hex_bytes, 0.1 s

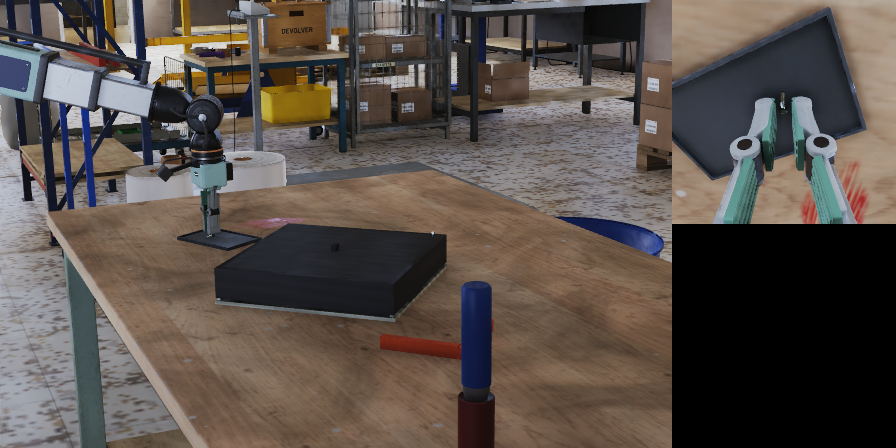R -265 556 2193, 0 100 1, -46 0 89, 11. Base. Camera 583, -1 25 97, 100 2 0

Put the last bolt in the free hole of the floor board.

8047FC813800800800E22800800800
